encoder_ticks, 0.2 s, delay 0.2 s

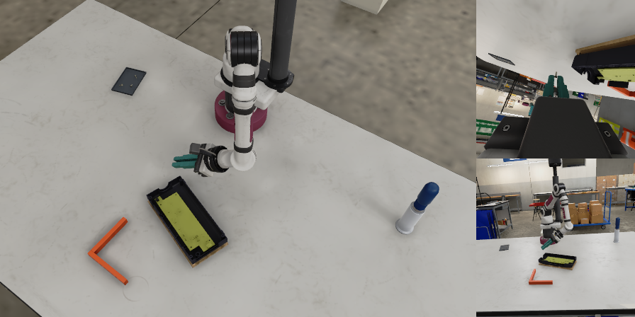R joints -35 45 123 -80 71 -48, 301 -13 75, 16 -81 -57, 91 34 -23, 6. Camera 766 509 1086, -47 -32 -83, -56 83 0
1649,2562,3449,1143,2859,1504,6

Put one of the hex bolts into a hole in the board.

1527,2598,3435,959,2870,1580,0
